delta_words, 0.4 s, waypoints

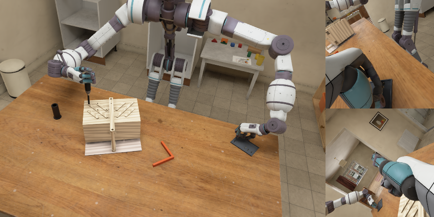R -279 786 1162, 95 1 30, 30 0 -95, 0, tips 83 118 98, 32 66 98, 7 63 97. L 584 1131 1071, -6 99 14, 93 11 -35, 0, tips 24 -49 133, 28 -65 136, 9 -55 82. Base. Camera 1150, 6 65 75, 100 -8 0

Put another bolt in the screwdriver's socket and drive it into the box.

R down 6 tipaway 0t498501500i500500499m500503501 L near 1t501497499i500503499m500501500 B500500500
